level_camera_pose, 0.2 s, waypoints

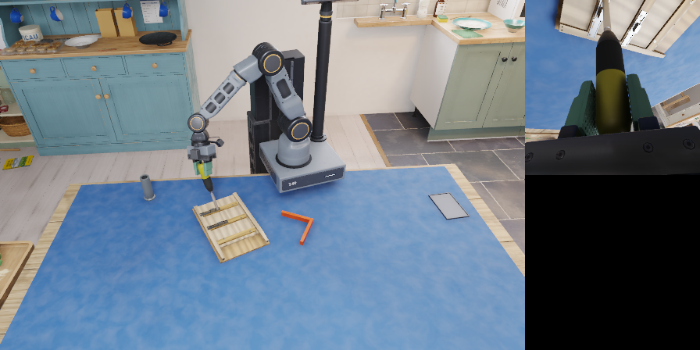R -247 879 1168, 3 92 -38, 88 -21 -42, 32. Base. Camera 1085, -2 61 79, 100 3 0
R438720542503592462588479458032 B500500500

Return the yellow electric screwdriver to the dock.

R433722544513589457585468459000
